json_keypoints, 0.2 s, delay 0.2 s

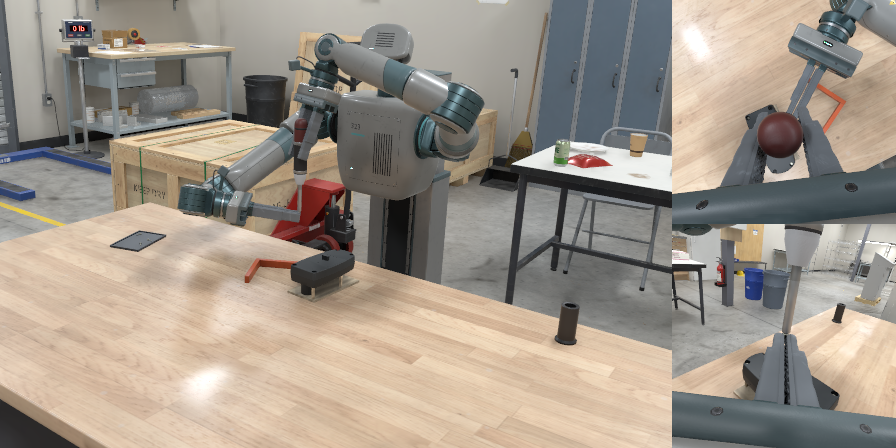R 566 59 184, -57 81 -13, 82 57 0, 2. L 565 65 347, 33 -12 -94, -34 -94 0, 33. Camera 1917 1129 730, -78 -54 -31, -58 81 3
{"right": {"points": [634.0, -38.5, 199.4, 556.8, 52.7, 183.7, 574.6, 65.2, 183.8]}, "left": {"points": [525.3, 80.1, 458.9, 555.6, 40.6, 346.6, 573.9, 90.4, 346.5]}}

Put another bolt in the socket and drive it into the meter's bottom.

{"right": {"points": [633.9, -38.4, 199.8, 557.5, 53.4, 184.3, 573.9, 64.8, 184.3]}, "left": {"points": [525.5, 80.2, 450.7, 558.7, 48.8, 338.3, 570.9, 82.0, 338.2]}}
